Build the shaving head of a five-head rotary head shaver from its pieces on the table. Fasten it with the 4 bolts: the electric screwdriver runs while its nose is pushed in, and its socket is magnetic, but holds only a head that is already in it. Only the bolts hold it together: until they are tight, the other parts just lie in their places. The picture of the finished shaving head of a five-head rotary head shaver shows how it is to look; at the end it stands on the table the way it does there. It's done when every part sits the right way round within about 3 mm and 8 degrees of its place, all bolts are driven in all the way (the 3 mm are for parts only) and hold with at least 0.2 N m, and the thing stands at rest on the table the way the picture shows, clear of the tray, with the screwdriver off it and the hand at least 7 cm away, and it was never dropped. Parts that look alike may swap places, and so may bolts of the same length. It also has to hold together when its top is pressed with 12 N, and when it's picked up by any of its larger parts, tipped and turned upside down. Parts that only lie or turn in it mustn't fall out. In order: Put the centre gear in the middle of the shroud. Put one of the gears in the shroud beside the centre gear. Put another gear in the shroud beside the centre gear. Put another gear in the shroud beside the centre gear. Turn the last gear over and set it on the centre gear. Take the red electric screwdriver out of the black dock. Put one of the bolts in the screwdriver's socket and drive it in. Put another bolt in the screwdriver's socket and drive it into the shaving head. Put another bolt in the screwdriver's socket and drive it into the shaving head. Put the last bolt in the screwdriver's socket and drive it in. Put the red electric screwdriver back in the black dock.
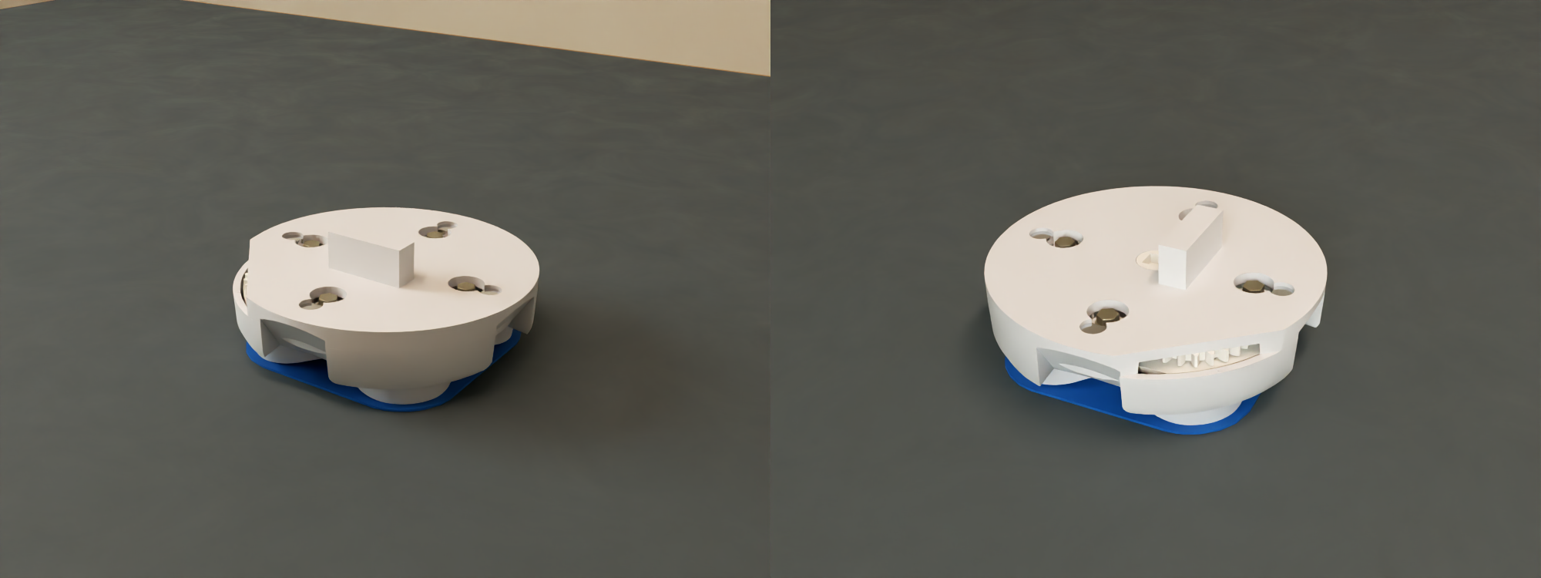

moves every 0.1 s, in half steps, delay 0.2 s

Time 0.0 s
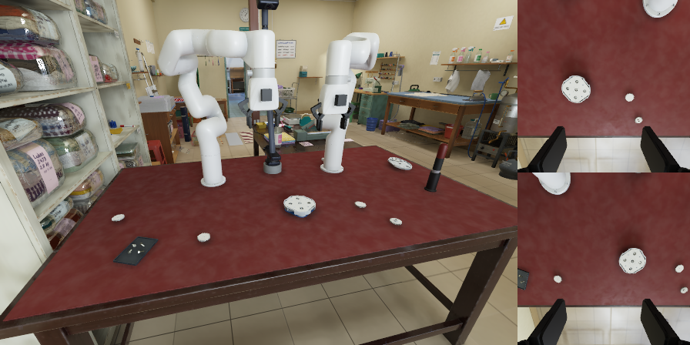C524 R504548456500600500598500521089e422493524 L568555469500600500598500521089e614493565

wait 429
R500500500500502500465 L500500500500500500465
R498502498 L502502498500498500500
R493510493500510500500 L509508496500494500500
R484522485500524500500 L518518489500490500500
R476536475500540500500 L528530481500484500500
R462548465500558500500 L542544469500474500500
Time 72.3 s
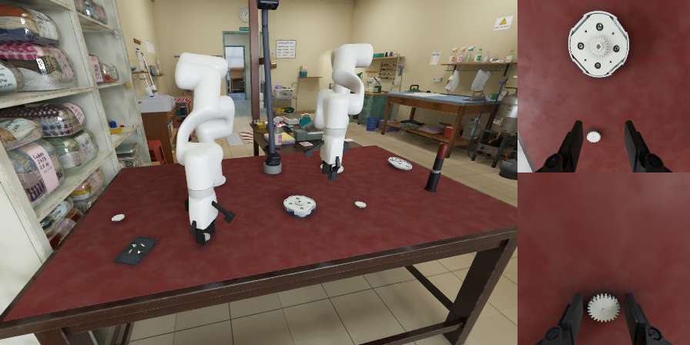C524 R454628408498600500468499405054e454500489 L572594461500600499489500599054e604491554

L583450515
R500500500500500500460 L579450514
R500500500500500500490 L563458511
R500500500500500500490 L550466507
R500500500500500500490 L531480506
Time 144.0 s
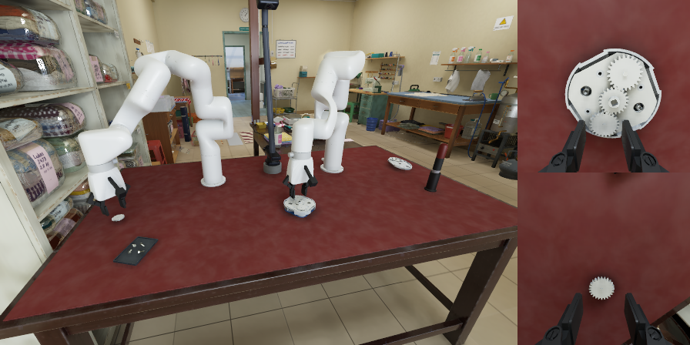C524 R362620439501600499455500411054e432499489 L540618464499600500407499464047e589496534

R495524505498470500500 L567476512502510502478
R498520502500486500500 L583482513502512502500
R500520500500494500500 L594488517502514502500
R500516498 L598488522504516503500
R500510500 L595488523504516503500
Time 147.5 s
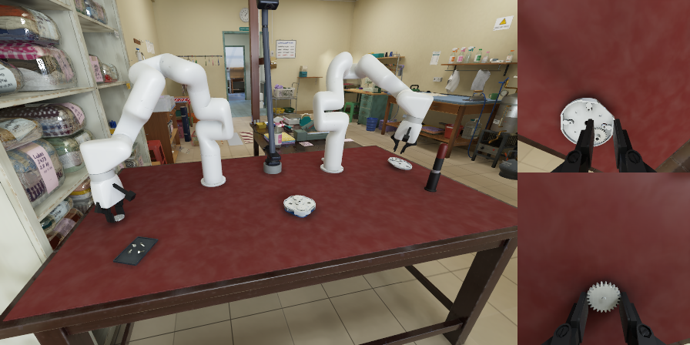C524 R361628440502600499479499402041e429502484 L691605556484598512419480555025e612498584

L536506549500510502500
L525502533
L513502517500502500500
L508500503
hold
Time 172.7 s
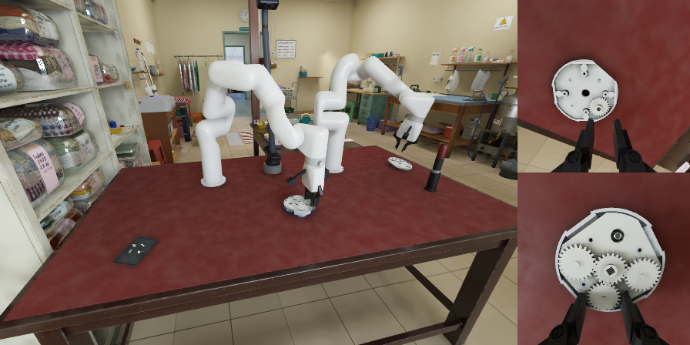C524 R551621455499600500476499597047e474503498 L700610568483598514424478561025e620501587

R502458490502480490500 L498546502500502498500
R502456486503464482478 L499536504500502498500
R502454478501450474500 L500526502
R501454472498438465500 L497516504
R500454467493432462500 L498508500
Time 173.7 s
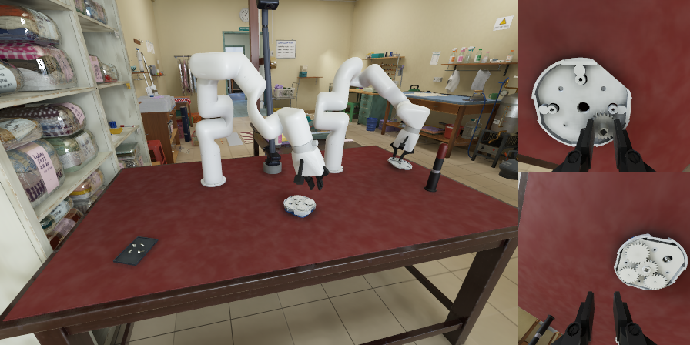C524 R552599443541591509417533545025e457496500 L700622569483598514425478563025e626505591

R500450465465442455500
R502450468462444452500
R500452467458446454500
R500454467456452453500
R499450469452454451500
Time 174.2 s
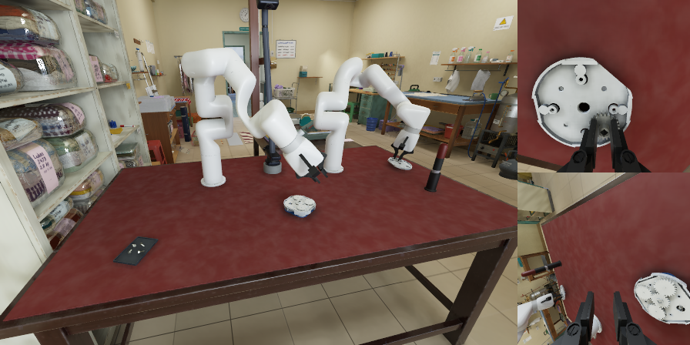C524 R552584433571568515435573477025e452496498 L700622569483598514425478563013e626505591

R498452467448458452500
R502450466444464451500
R502454468444468451500
R500452467444472451500
R498454467440476451500
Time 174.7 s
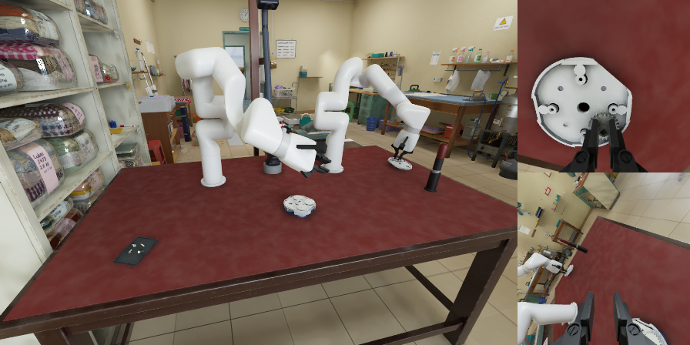C524 R553572426589542518482568429025e448497493 L700622569483598514425478563013e626505591

R498454467440482451500
R497456471443488453500
R496462475451492459500
R498470479461496469500
R500482488475498479500
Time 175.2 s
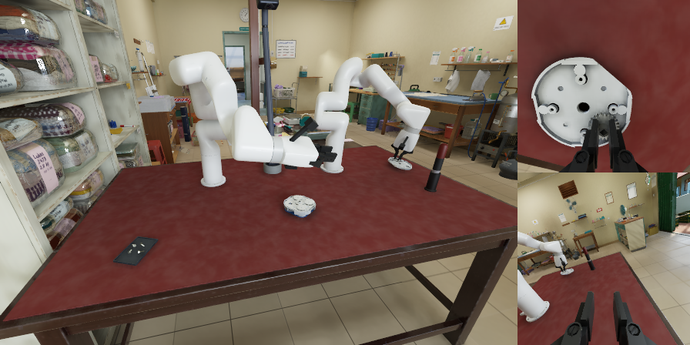C524 R552559417597510520518519403025e445501484 L700622569483598514425478563013e626505591

R501492496488498490500
R500502500496500497500
R500500500498500498500
hold
hold
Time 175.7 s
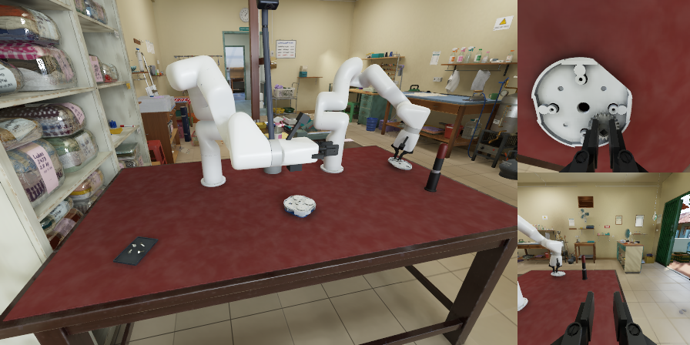C524 R552555415598500521521500402025e445503482 L700622569483598514425478563013e626505591

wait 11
L500498500
L500492500
L502482500
L502472500
L500458500
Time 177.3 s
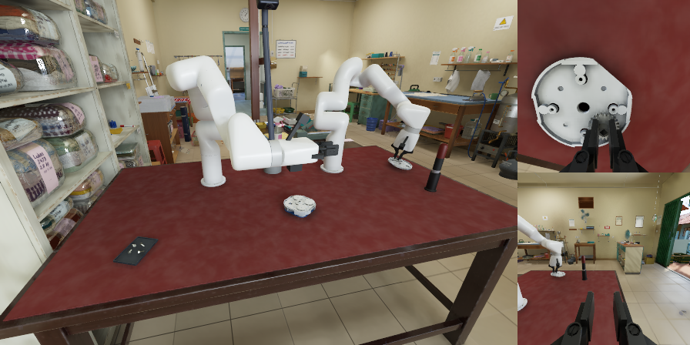C524 R552555415598500521521500402025e445503481 L700620569483598514425478563013e625504590

L496450497e472478477
L488448490500502502500
L477446480500506502500
L461446467498508502500
L449446454497508504500e446498517
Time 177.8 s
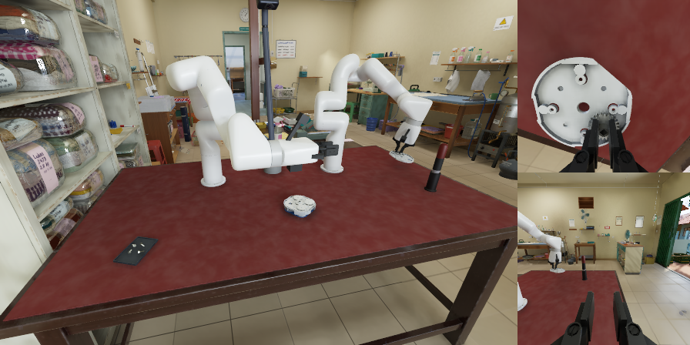C524 R552555415598500521521500402025e445503481 L698609568484598514426479564013e616498584

L443448447497510504500
L439444442499512504500
L437448444499512504500
L435450442497510504500
L432450439497510504500
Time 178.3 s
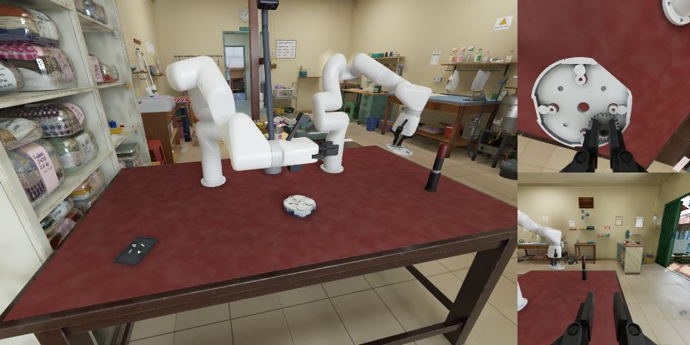C524 R552555415598500521521500402025e445503481 L684594554485598514433479571013e602501592

L432450437497512504500
L432452435497512506500
L433452431497512506500
L432454429497512504500
L434458429497512504500
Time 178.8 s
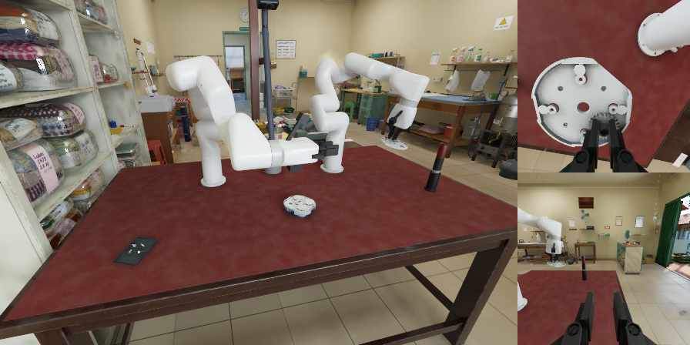C524 R552555415598500521521500402025e445503481 L664579535484598514442479579013e597505599

L435464431497512504500
L434466429497512504500
L434468429497512504500
L434470427497512504500
L434472427497512504500
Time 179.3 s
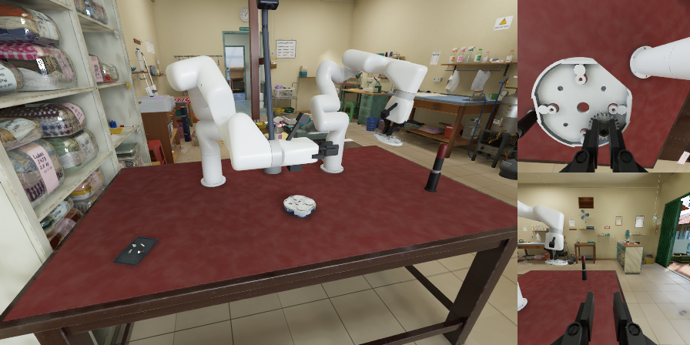C524 R552555415598500521521500402025e445503481 L648570518484598514451480585013e601504597

L434474425497512504500
L437476424495510503500
L437476422494510509500
L435476419493510519500
L435480419491508529500
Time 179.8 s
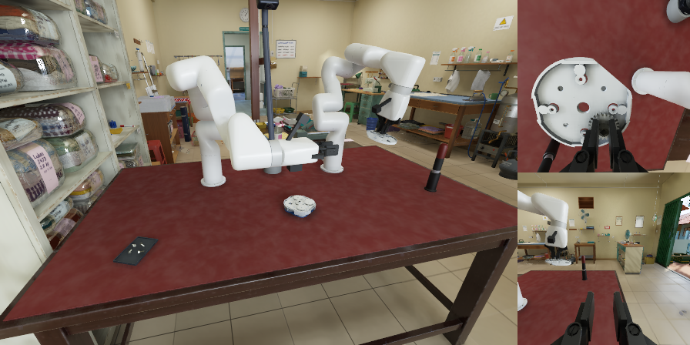C524 R552555415598500521521500402025e445503481 L630563497483598514461480590013e606498587

L436482417487504540500
L436486417485502550500
L438490416482500554500
L436496413482500554500
L441496412480498553500
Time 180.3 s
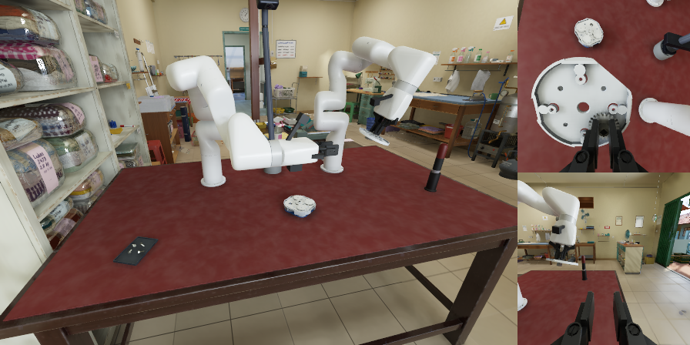C524 R552555415598500521521500402025e445503481 L612559475452587506474479594013e610493570

L441498412478498553500
L441498412478496553500
L440500414478496553500
L445504413478494553500
L448508415479492551500
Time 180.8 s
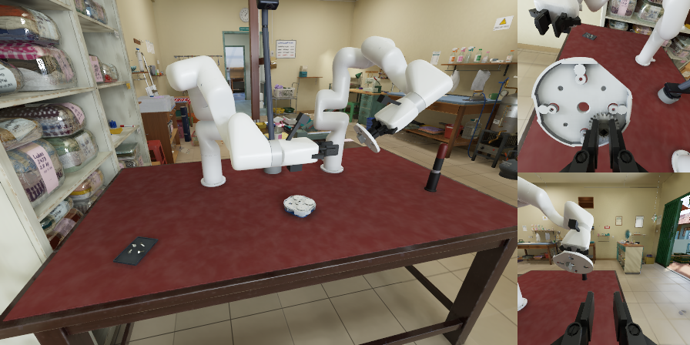C524 R552555415598500521521500402025e445503481 L595558451417555493482486597013e608492546

L448510415477492551500
L451510422477492547500
L453510433483492540500
L454508449487494528500
L463504467491496517500
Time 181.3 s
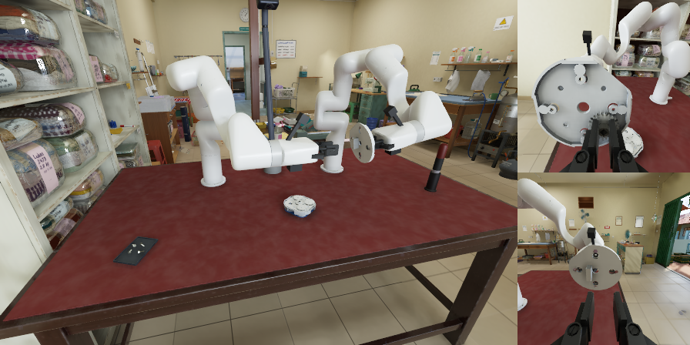C524 R552555415598500521521500402025e445503481 L581561429402512482481497598013e603500521

L475500483497496508500
L487500492
L492500499
hold
hold
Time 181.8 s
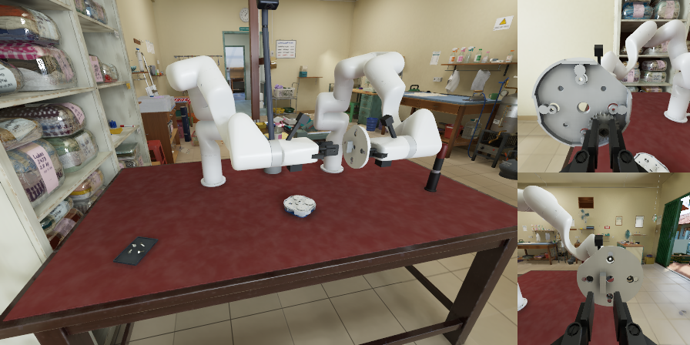C524 R552555415598500521521500402025e445503481 L573562423402500479479500598013e601502517

L500498500
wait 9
R502500500
R504500501
R512500502
R522500504
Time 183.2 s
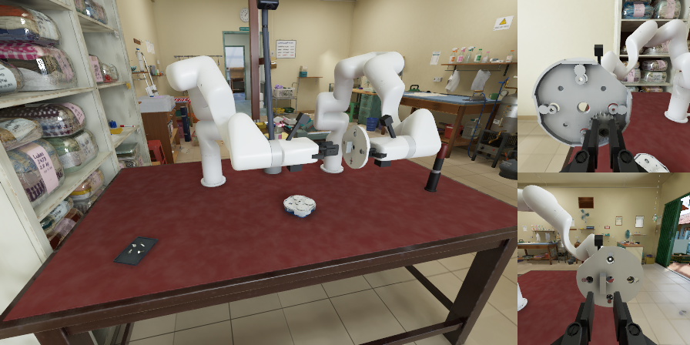C524 R552555415598500521521500402025e445503481 L573561423402500479479500598013e601502517

R531500508
R533500506
R531500506
R527500507
R523498506
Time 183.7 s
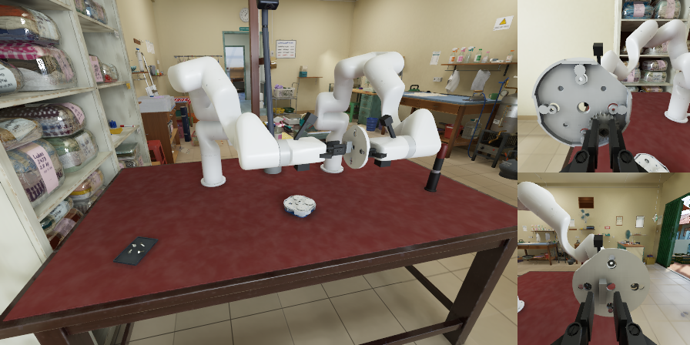C524 R559555416598500521521500402025e447504480 L573561423402500479479500598013e601502517

R516500503
R510500502
R504500501
R500500500
hold
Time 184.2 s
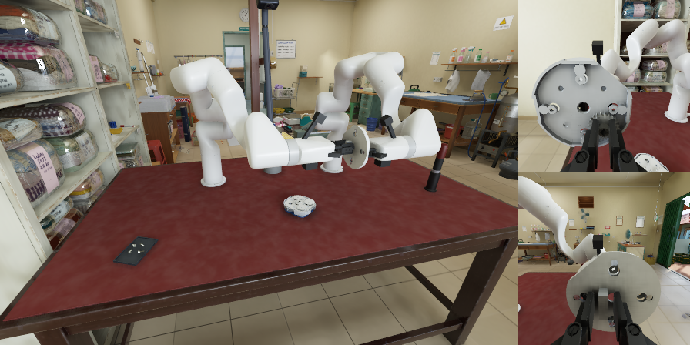C524 R564555417598500521521500402025e448505479 L573561423402500479479500598013e601502517

R500500500500500500475
R500500500
hold
hold
hold
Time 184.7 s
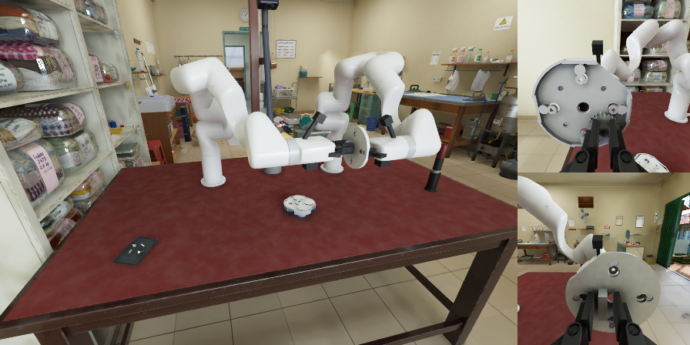C524 R564555417598500521521500402018e448505479 L573561423402500479479500598013e601502517

hold
L500500500
hold
hold
hold
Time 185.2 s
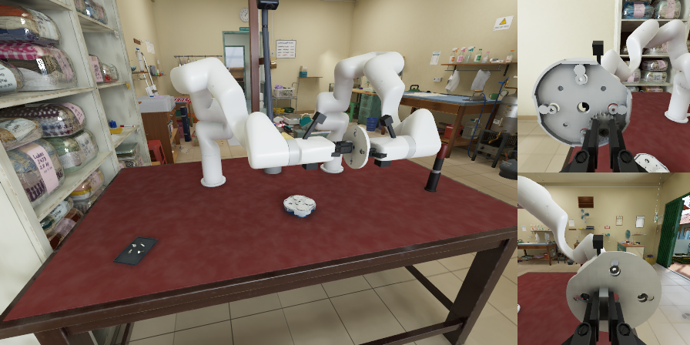C524 R564555417598500521521500402010e448505479 L573561423402500479479500598013e601502517

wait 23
L500500500500500500514
L500500500500500500510
hold
hold
hold
L502500500
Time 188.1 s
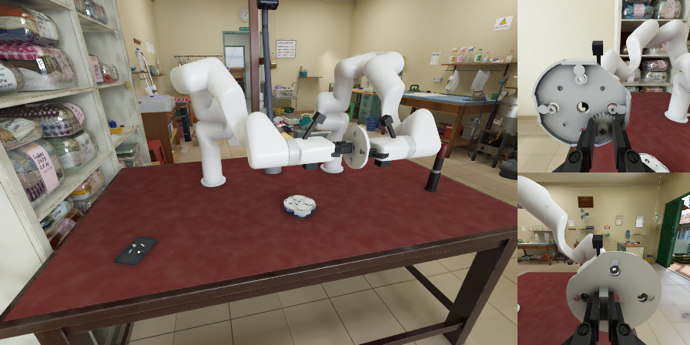C524 R564555417598500521521500402010e448505479 L573561423402500479479500598023e601502517

R498500502 L504500501
R489504502 L512500502
R481510503495500503500 L523500506500500498500
R470522507487500514500 L541502511505500493500
R463534516481498525500 L554500518513500486500
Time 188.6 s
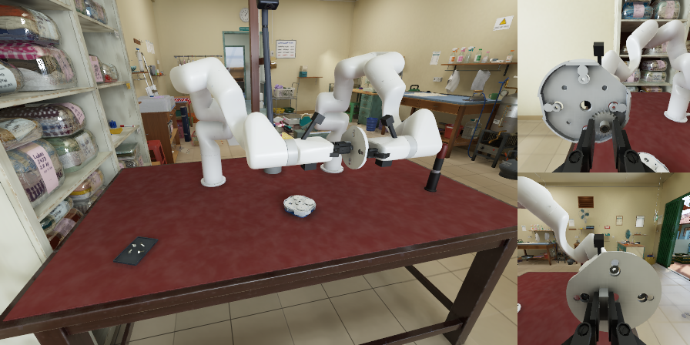C524 R562557418598501521521499402010e448504480 L576562423402501479479500598023e602502517

R459548523475496536500 L566500526521498475500
R456560531469494547500 L575502536529498463525
R457564537466492555500 L582504543539494452500
R453564534467492559500 L585504548542490447500
R449566535467488561500 L588504552543486443500
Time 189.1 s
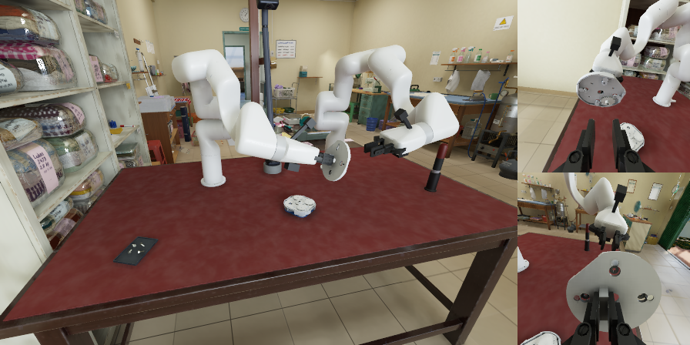C524 R551570425589540520528483406010e448497493 L594562432407531480474483595028e605497527

R451564534469484559500 L588506552541482442500
R451564534471482560500 L586504550539480442500
R449562534473482562500 L591504547535476439500
R451560536475480562500 L591502549533474439500
R453562536477478561500 L588500551531472439500
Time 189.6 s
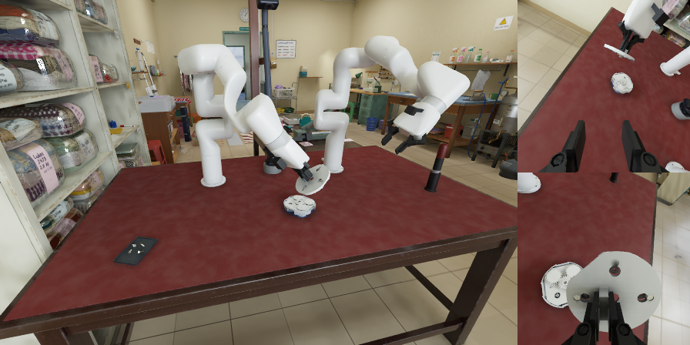C524 R536588434551585511553479418010e449493505 L618564446440579487444471578048e608492547

R457558533482480556500 L587500548525470440500e514500555
R462554530485482550500 L587498548520468443500
R472546519489486537500 L593496549517466452500
R484536511496492522500 L585496548512468466500
R493522505498496512500 L588498551508466477500
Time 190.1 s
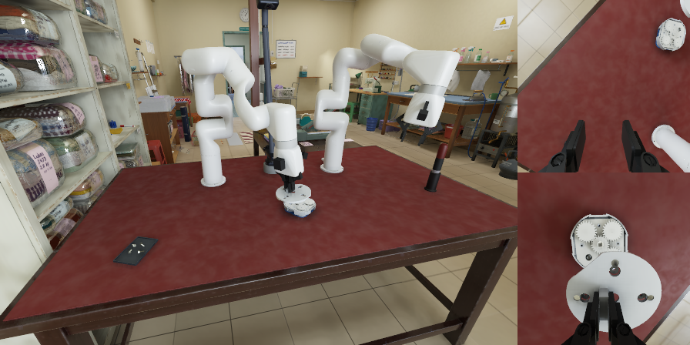C524 R526603442505600500572496431010e452494504 L643563460489599497414492551048e611492561

R499510504 L585498550506466489500
R500504502 L584500552503466494500
L583496549500468498500
L584498552500466500500
R500500500 L585500548500466500500
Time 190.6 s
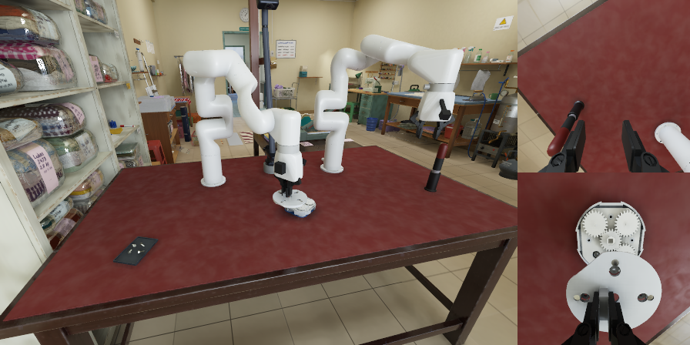C524 R524606442500600499574499433010e453495503 L667563474500600500402500521048e611492565

L583500547502468500500
L581500549502468500500
L571504543500470498500
L564508538500472498500
L548512525500480500500
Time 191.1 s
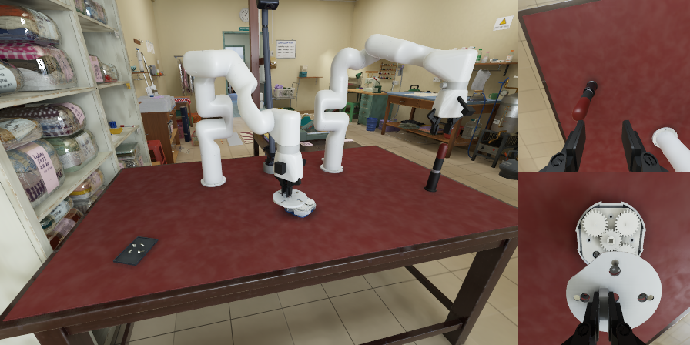C524 R524607442500600499574499433010e453495503 L689563488500600500401500490048e611492560

L530514516500490500500
L515512509500496498500
L504508503
hold
L500500498500500500500
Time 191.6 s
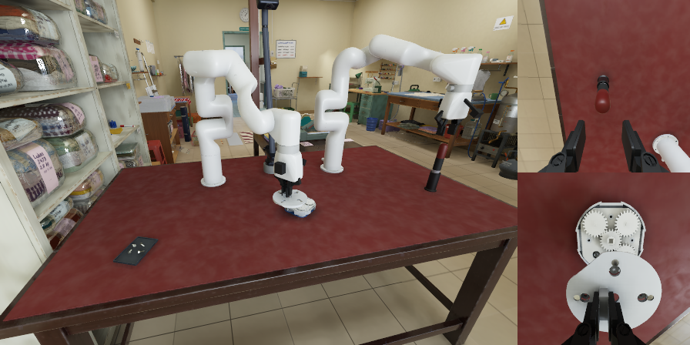C524 R524606442500600499574499433010e453495503 L696566492500600500402500480048e611492556

hold
L500500500
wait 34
R502500500
R504502503
R510504512
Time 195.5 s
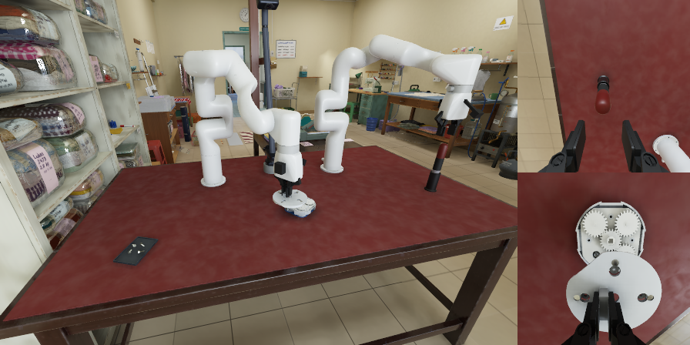C524 R525607442500600499574499432010e453495502 L696566492500600500402500479048e611492556

R518508522
R529512532
R536516539
R537518541
R534520539
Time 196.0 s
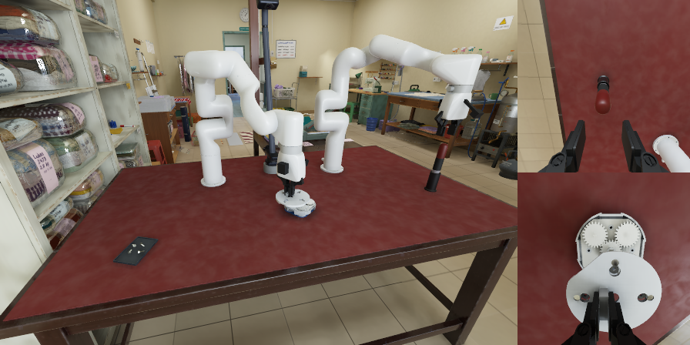C524 R529609448500600500574500432010e455495502 L696566492500600500402500479048e612492556

R525518529
R517516517
R507514507
R502508502
R500504500500500500500
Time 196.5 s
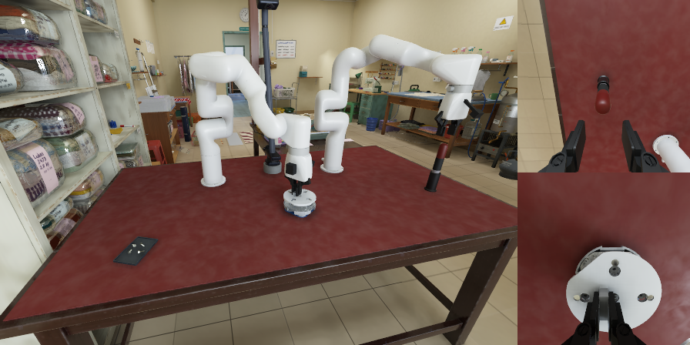C524 R536614456500600499574500433010e458497499 L696566492500600500402500480048e611492556

hold
hold
hold
hold
hold
hold
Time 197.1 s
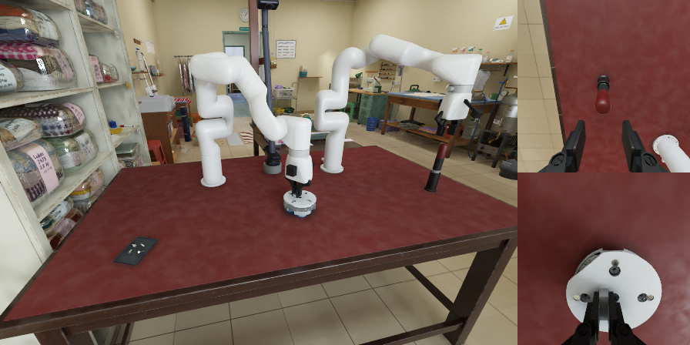C524 R536615456500600499574500433010e459497499 L696566492500600500402500479048e612492556

R500502500
R502506500
R500508500
R500504500
R500502500
R500502500
hold
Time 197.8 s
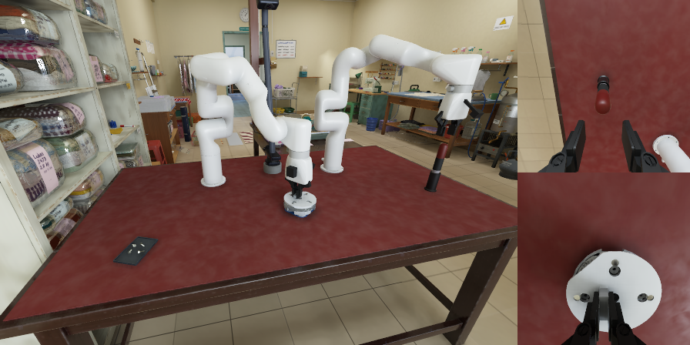C524 R536616456500600500574500433010e459497498 L696566492500600500402500480048e612492556

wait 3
R500500500
R500502500
hold
R498504502
R498504500
R500504500
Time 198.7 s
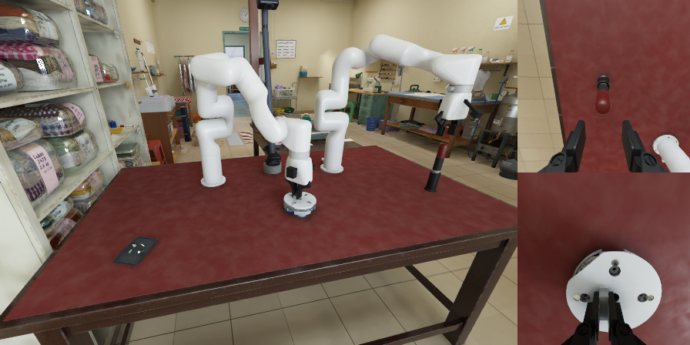C524 R536617456500600499574500433010e459498498 L696566492500600500402500480048e611492556

R500504498
R500504498
hold
R500504500
hold
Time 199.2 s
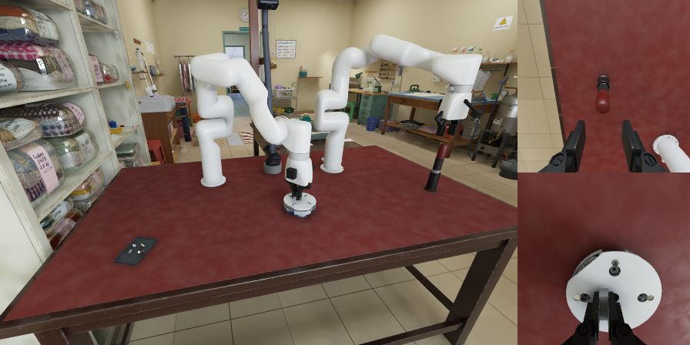C524 R536618456500600500574500433010e460498497 L696566492500600500402500480048e611492556

hold
R500502500
hold
R498502500
R498502500
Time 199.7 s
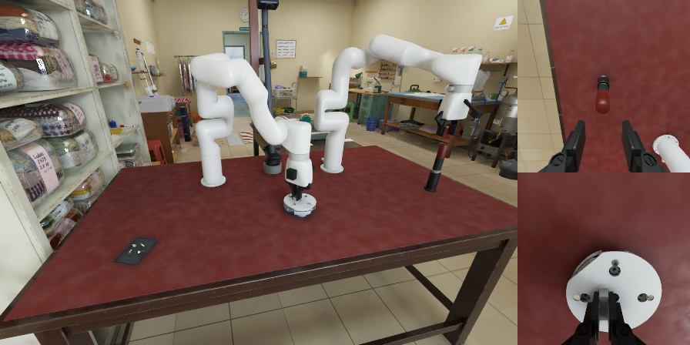C524 R536619456500600500574500432010e460498496 L696566492500600500402500479048e611492556

R498504500
R498504498
R500504498
R500504498
R500504500
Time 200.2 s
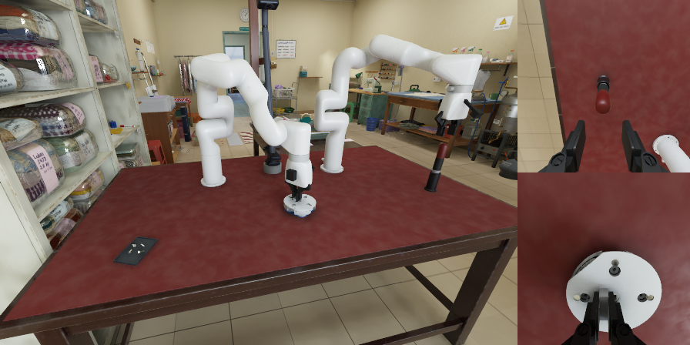C524 R537620456500600500574500432010e460498496 L696566492500600500402500480048e611492556

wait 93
R498504500500500500514
R498504500500500500511
hold
hold
hold
